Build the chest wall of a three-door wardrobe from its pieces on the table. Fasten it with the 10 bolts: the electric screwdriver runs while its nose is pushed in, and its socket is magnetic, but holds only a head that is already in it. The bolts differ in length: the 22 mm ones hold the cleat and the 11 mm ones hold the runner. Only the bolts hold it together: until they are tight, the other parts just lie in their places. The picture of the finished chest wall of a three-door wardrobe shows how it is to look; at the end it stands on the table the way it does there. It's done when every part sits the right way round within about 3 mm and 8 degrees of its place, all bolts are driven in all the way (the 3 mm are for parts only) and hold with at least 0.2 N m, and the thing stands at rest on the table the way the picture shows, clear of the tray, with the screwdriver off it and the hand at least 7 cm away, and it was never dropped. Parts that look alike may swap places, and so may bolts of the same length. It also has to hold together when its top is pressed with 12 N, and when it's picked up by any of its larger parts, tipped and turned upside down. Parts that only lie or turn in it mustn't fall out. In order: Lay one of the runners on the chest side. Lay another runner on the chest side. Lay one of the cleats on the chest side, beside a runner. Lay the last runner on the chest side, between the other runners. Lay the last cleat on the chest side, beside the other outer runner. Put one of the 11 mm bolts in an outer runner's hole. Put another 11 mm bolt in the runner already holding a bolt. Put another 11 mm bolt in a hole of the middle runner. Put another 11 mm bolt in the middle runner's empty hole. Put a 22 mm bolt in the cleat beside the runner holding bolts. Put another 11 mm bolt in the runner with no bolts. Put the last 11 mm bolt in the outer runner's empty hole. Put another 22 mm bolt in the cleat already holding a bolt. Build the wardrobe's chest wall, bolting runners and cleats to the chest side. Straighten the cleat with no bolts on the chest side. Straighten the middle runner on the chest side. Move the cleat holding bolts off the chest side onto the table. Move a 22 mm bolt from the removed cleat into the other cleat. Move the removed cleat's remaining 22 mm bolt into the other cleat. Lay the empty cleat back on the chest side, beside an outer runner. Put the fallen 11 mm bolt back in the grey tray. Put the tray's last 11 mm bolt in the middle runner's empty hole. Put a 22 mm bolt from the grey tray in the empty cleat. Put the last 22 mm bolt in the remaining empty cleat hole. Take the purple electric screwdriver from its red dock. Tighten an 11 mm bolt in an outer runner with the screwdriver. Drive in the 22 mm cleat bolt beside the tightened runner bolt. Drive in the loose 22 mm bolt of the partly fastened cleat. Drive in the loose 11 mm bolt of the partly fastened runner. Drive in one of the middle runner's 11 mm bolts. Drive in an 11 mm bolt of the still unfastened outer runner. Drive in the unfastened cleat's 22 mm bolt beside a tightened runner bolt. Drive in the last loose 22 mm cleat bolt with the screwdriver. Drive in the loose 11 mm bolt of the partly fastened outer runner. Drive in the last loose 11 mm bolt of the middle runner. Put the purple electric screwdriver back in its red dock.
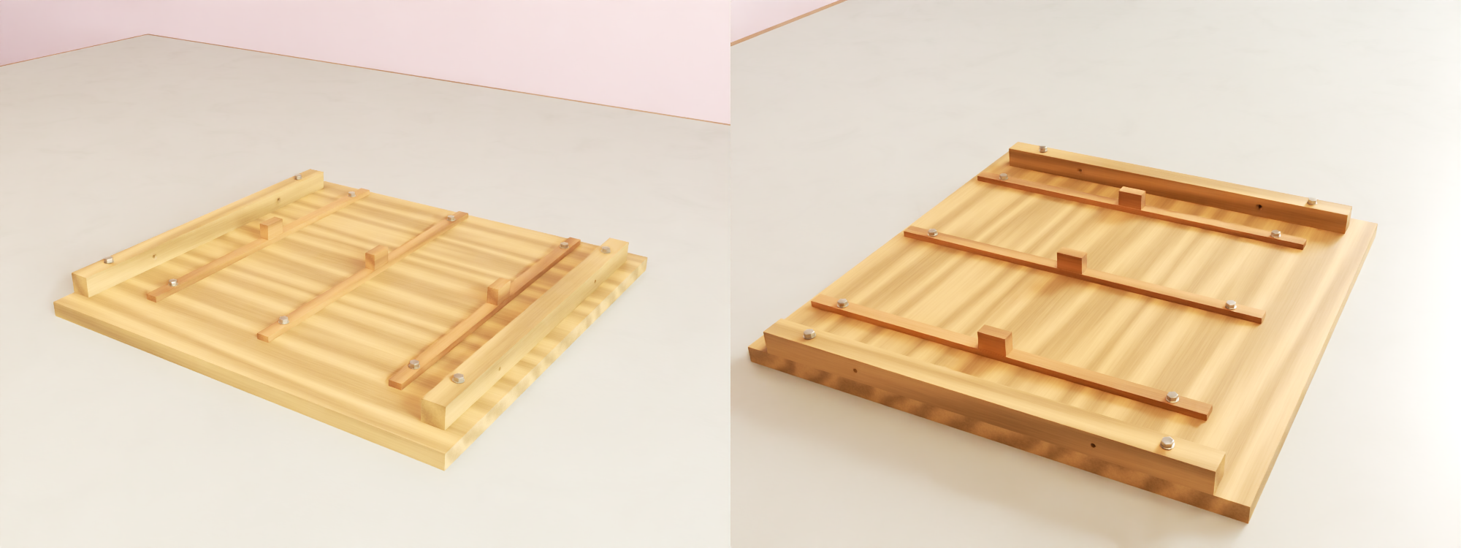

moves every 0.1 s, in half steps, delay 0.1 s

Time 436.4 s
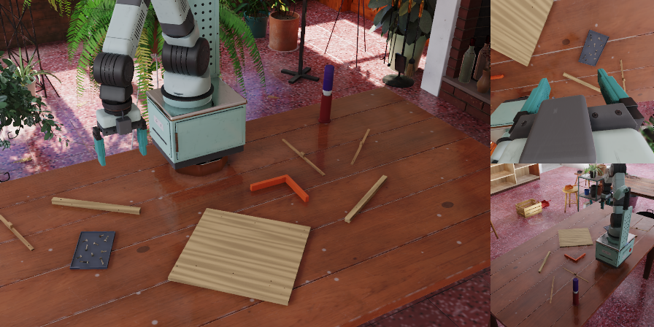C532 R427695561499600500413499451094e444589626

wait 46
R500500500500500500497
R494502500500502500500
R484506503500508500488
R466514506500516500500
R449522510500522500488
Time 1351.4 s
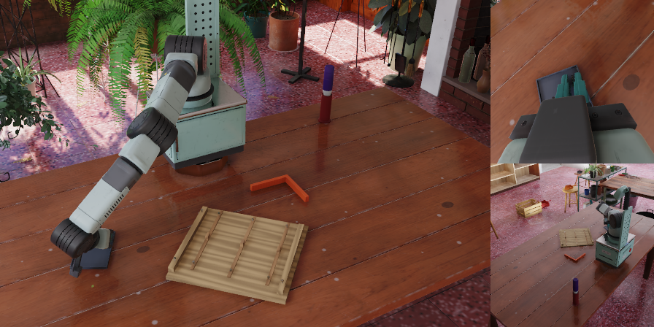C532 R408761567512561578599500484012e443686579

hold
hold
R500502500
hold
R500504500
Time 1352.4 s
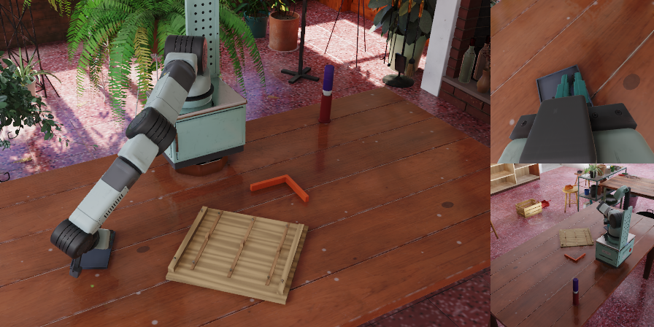C532 R408761567512561578599500484012e442686579

hold
hold
Re490496501
hold
R500504500500500500488
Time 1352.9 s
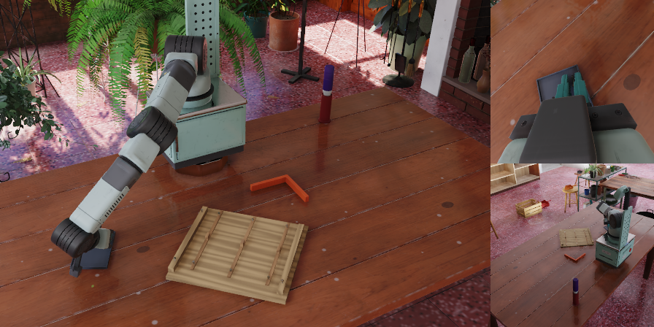C532 R408761567512562578599501484012e443685579

hold
hold
hold
hold
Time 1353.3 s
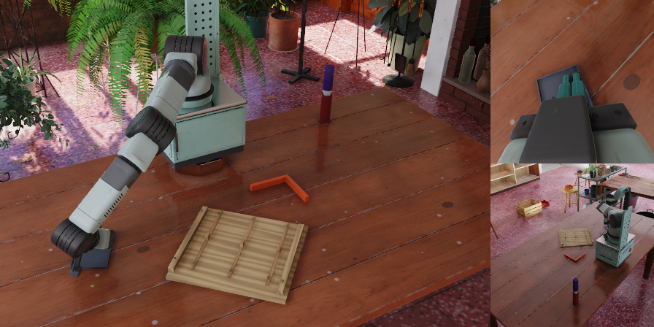C532 R408761567512561578599501484006e442685579

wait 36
R502496500
R504484500
R518468499494496498500
R536458499488490497500
R558460500479484493500
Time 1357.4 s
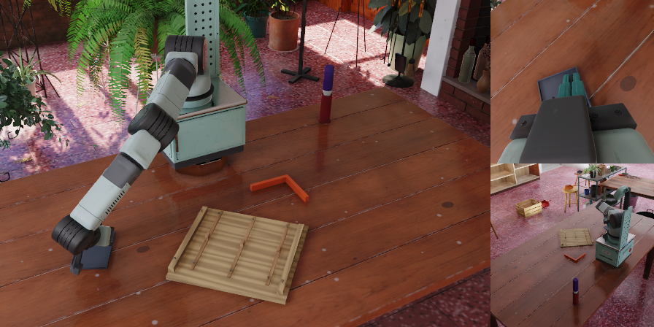C532 R409758567512563577599500485006e446681578

R572468503475478492500
R580478502473476488500e591402510
R580482500475476486500
R580484500475476484500
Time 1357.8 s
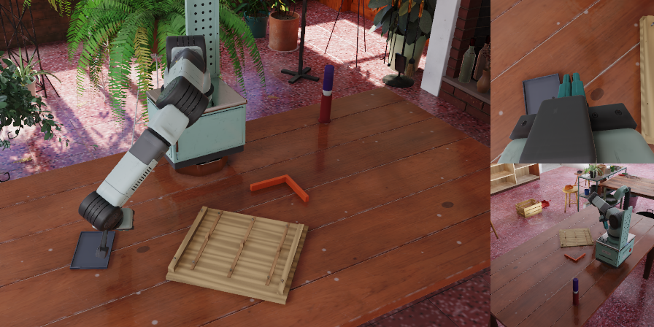C532 R423752568506574567600493500006e465661577

R578486503477476484500
R577488505479476481500
R577488505481474481500
R571488505483474481500
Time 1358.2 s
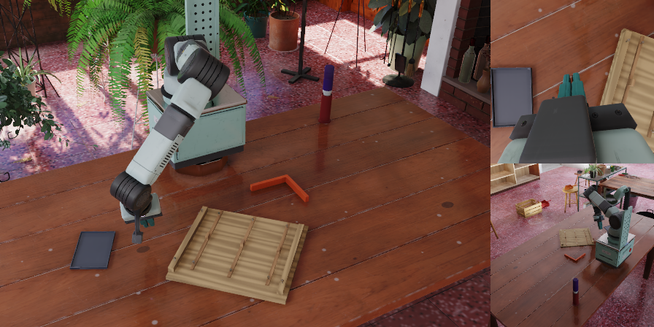C532 R440749568505584554596482520006e477645582

R571488507483474479500
R569492507483474481500
R571496507483472481500
R573496505483470481500
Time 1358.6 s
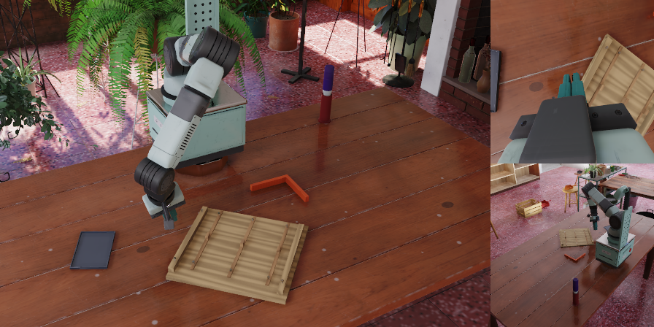C532 R455747570507590544587473540006e483634588

R570496503483472483500
R572496503485472483500
R570496503485470483500
R568496501483470483500
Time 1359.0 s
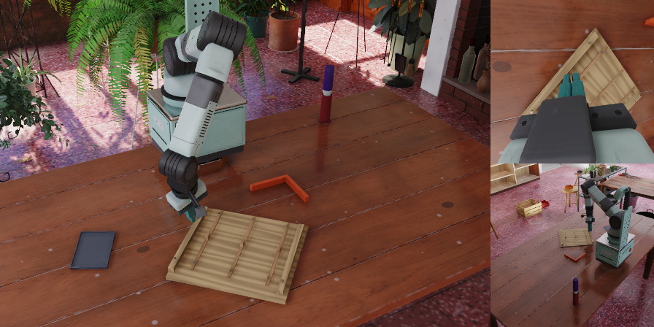C532 R470746570511593535573469561006e487626593

R570496501483470483500
R566498503483472485500
R564498504483472483500
R566498503483470483500
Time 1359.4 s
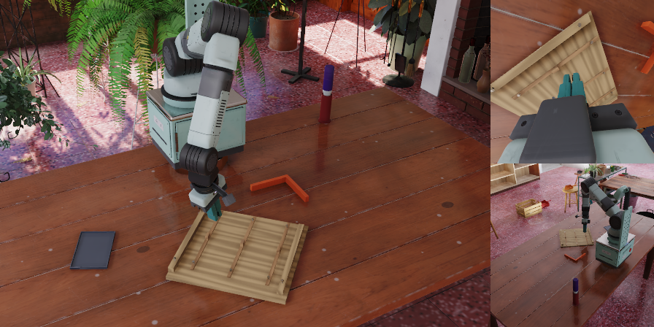C532 R484746571515595526554470579006e489621597

R568498501483472483500
R570500501481472483500
R568500499481472481500
R566502501481474481500
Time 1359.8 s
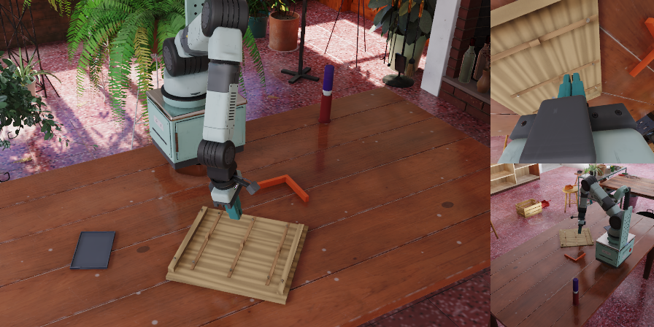C532 R499746571522596517532476592006e488617599

R568504501481474479500
R568504499483474479500
R570504501484474477500
R572506503484476477500
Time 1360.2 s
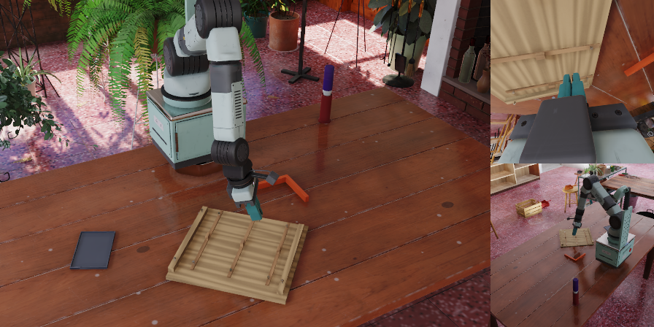C532 R513746571533594510510486598006e484617598

R574508503486476475500
R570512503488478477500
R564520504490480477500
R544524503493484482500
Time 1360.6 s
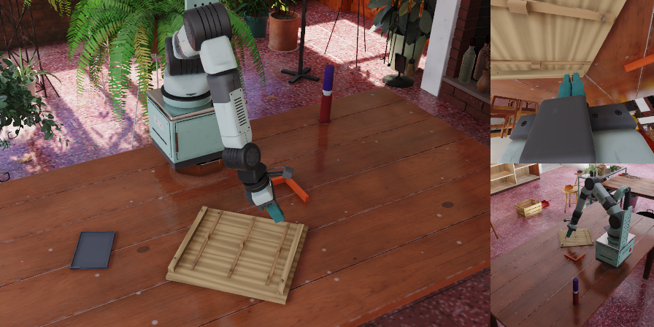C532 R528748572547588508491496600006e478622592

R522522500497492490500
R510514501
R504506500500500498500
hold
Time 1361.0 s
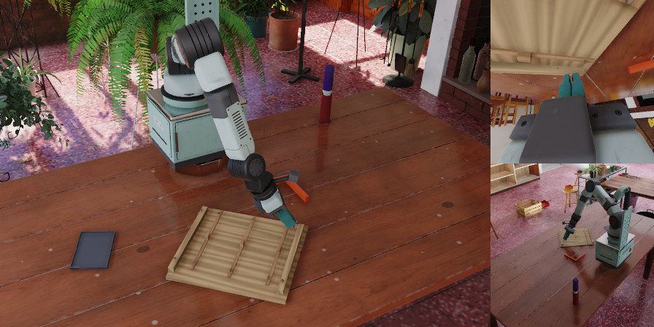C532 R535752572553584509484500599006e474630587

hold
hold
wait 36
R508502503
R514504505
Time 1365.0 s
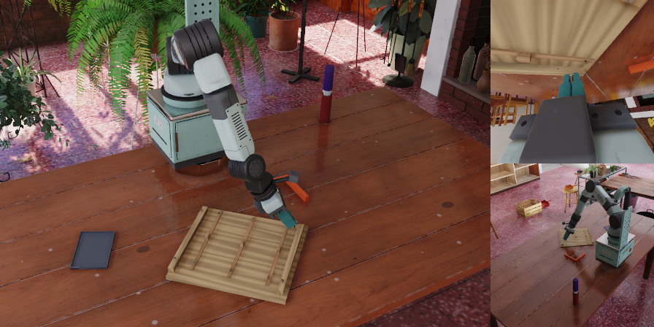C532 R535753572554584509484500599006e473630587

R518506505
R514508503498500500500
R508506503
hold
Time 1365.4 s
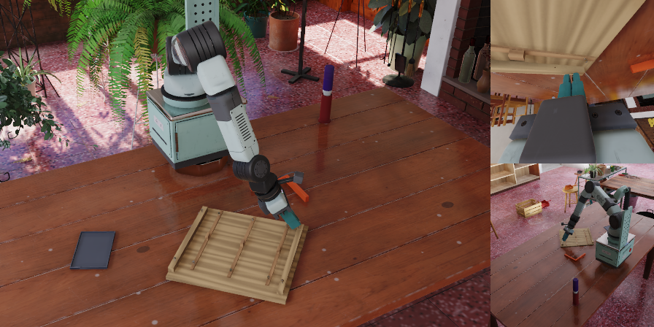C532 R538754573554584509484500599006e475632587

hold
hold
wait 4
R502500500500506500500
R502500500500508498500
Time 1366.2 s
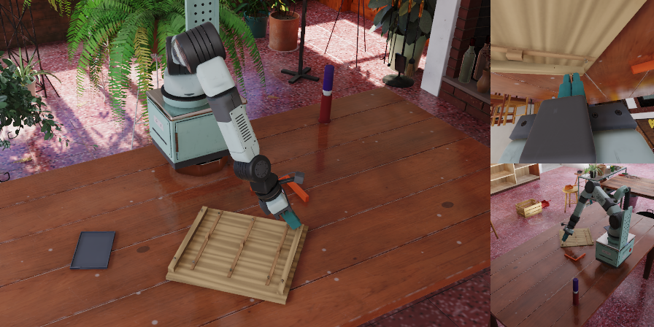C532 R538754573554584508484501599006e474632586

R502500500500506498500
R500500498
hold
hold
hold
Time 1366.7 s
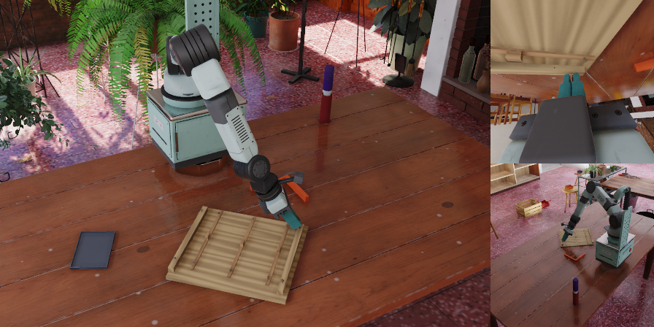C532 R538754573555583506488501599006e471633585

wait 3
R500502500
R500504500
R500504500
R500504500
R500504500
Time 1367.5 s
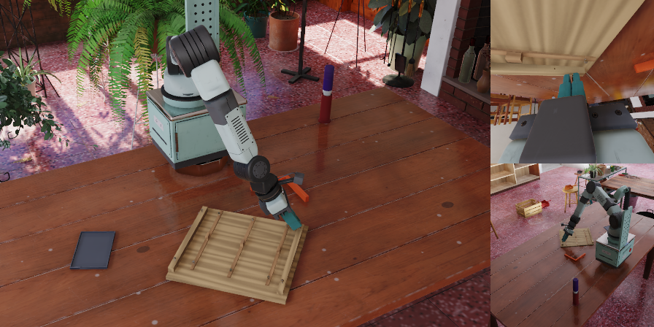C532 R538755573555583506488501599006e471634585

R500504500
R500504500
R500504500
hold
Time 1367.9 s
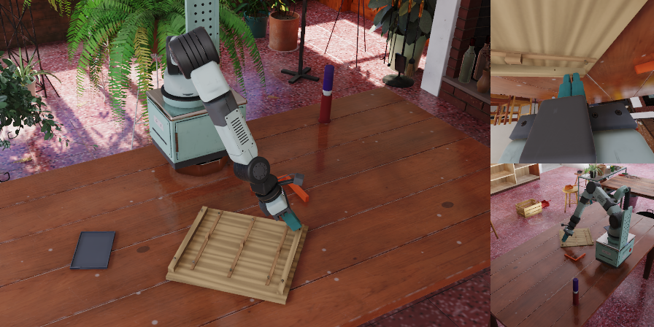C532 R539756573555583506488501599006e471635584

R500502500
R500504500
R500504500
R500504500
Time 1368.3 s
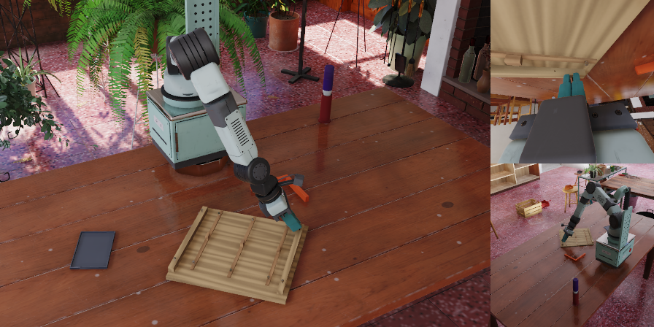C532 R539756573555583506488501599006e471635584

R500504500
R500504500
R500504500
hold
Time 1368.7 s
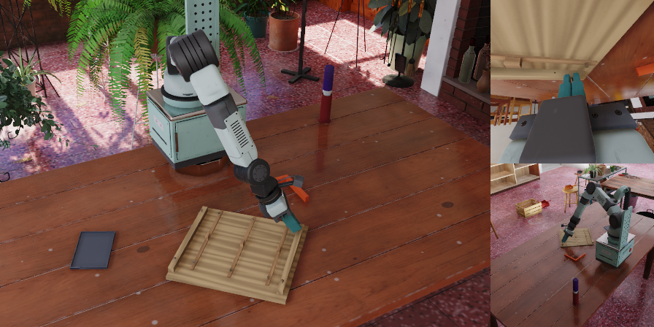C532 R539757573555583506488501599006e470636584

hold
hold
hold
hold
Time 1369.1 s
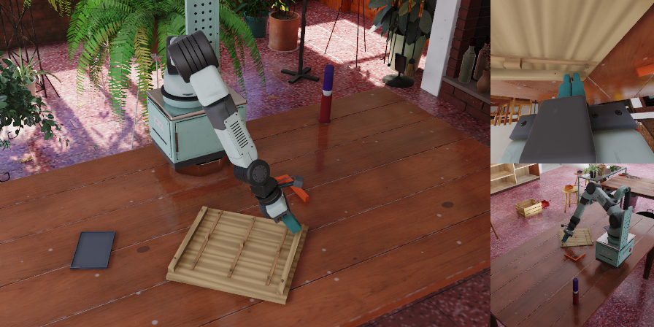C532 R539757573555583506488501599006e470636584

hold
hold
hold
hold
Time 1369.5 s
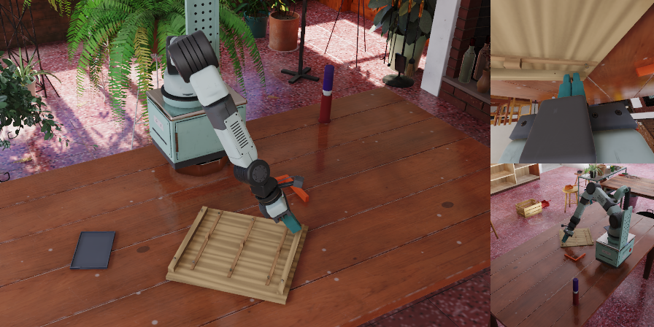C532 R539757573555583506488501599006e470636584

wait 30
R500500500500500500514
R500500500500500500508
hold
hold
hold
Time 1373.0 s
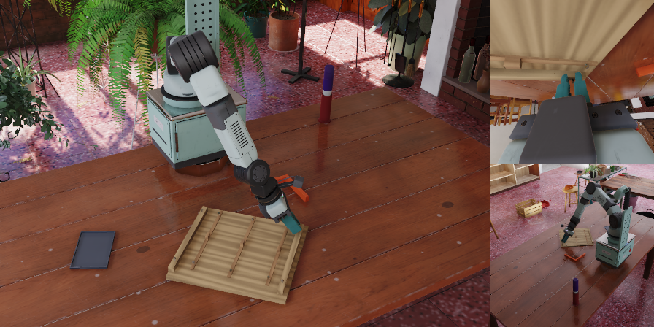C532 R539757573555583506488501599014e470636584

R500492500
R502480500500500500513
R505460508500498502500
R506442522500492502523
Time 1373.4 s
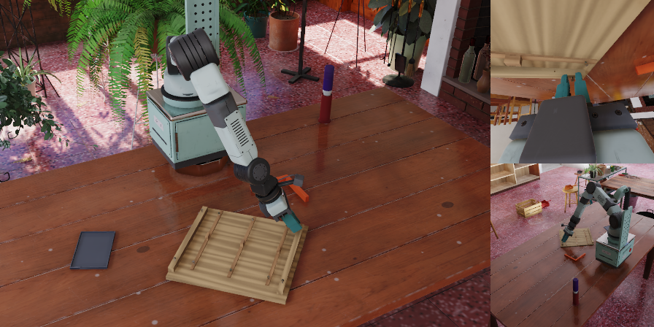C532 R539756573555583506488501599014e471634584

R511434547500484504500
R515444575501476508506
R521452595499468510500
R523456605497464510506
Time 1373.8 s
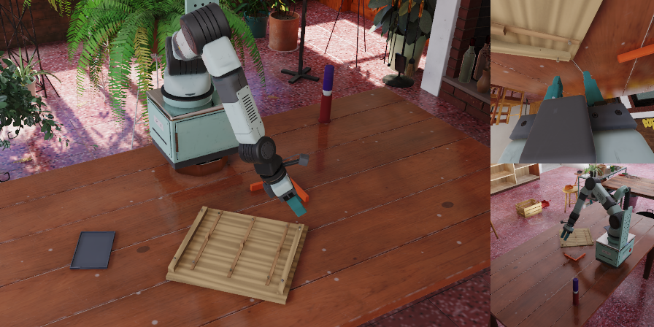C532 R541744582551585511478500597043e479621594

R523458605497464510500
R525458602497464510505
R525462597495464508500
R525462602495464508504
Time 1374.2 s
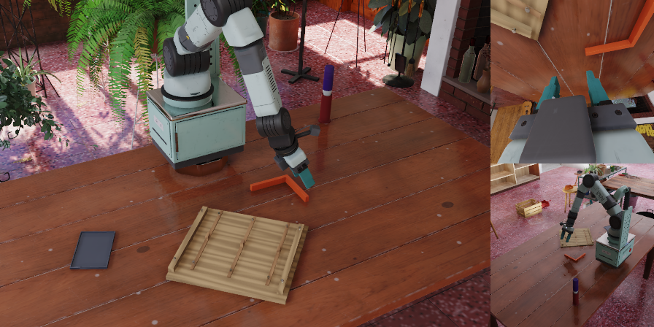C532 R546734604541589521454501589054e490609608

R523464605495464508500
R525462604495464508500
R525464597495464508500
R525466597493462509504
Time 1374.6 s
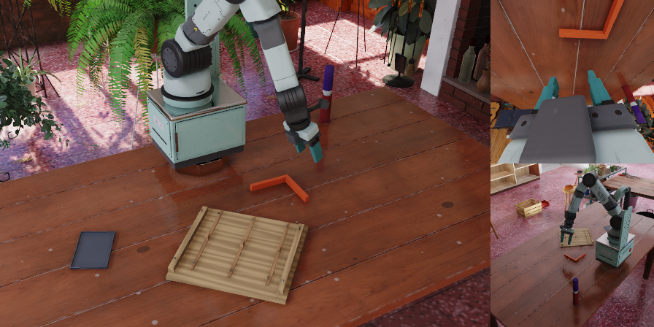C532 R551727625529592526433501574058e499600625

R525470595492464507500
R527470594492464507500
R531466596490462507500
R531464594490464505500
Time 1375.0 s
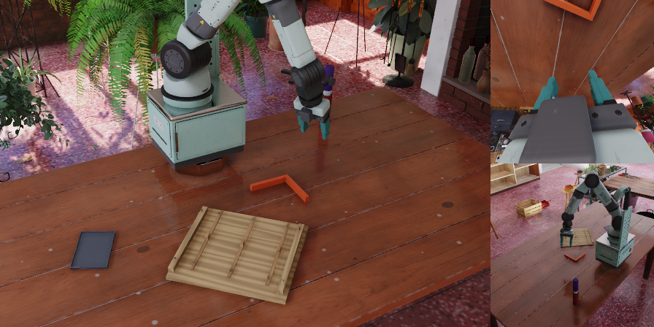C532 R556720645517595527415500553062e504595643

R531464596490464505500
R531466594490464505500
R531468596490462503500
R527472592492464501500
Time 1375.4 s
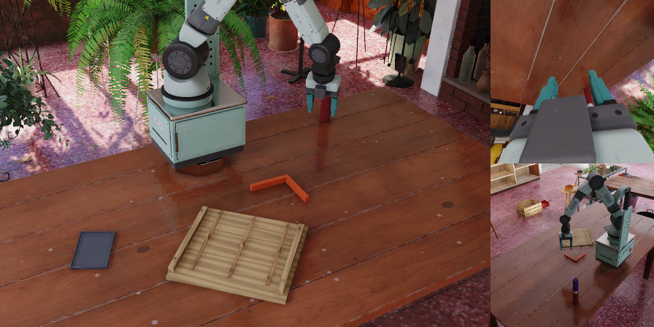C532 R563712665507597522404500529062e506593659

R523474597492466501500
R519476601490466501500
R520476607490466501500
R522478607490468501500
